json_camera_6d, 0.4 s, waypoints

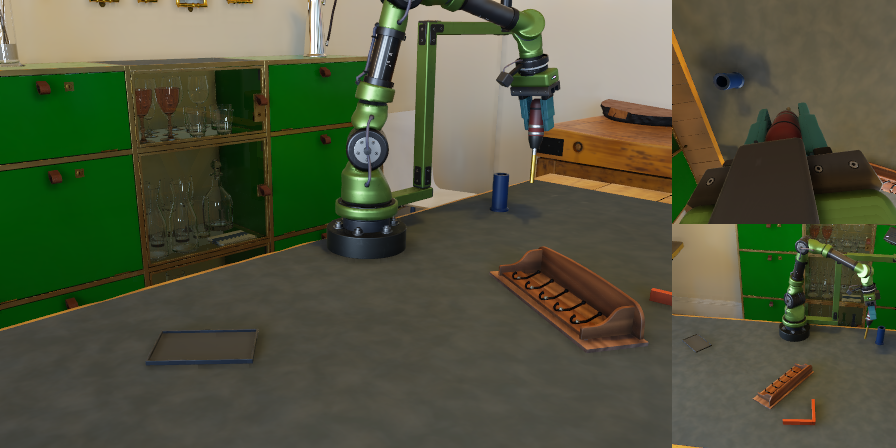R 460 -227 1454, 23 88 40, 67 15 -72, 37. Camera 443, 0 -96 -29
{"arm": {"position": [0.460, -0.227, 1.454], "rotation": [0.703, -0.441, 0.559, 0.672, 0.153, -0.724], "gripper": 0.037}}

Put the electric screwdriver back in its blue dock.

{"arm": {"position": [0.438, -0.259, 1.533], "rotation": [0.337, -0.559, 0.757, 0.931, 0.082, -0.355], "gripper": 0.000}}
